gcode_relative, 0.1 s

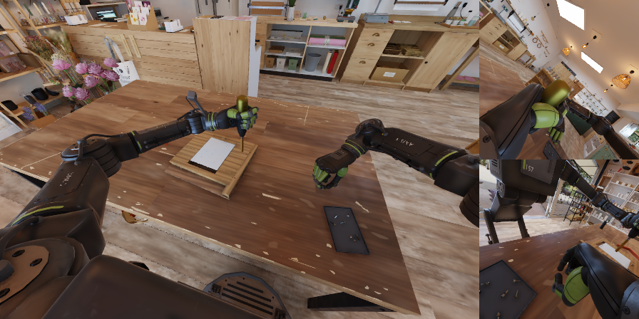R 464 -159 87, -37 2 -93, -48 85 21, 0, tips 18 37 107, 19 57 108, 6 43 74, -10 40 66, -21 39 60. L 520 95 268, -44 -89 8, -89 42 -18, 0, tips 37 -65 102, 20 -35 72, 5 -33 72, -9 -29 69, -20 -28 67. Base. Head 17 47. Camera 101 24 545, 65 20 -73, 29 -96 0

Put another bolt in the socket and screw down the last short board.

T1 G91 G1 X-3.1 Y-2.6 Z-2.1 A0.1 B-2.0 C3.6 S0.0
T2 G91 G1 X0.0 Y0.0 Z0.0 A0.0 B0.0 C0.0 S0.5
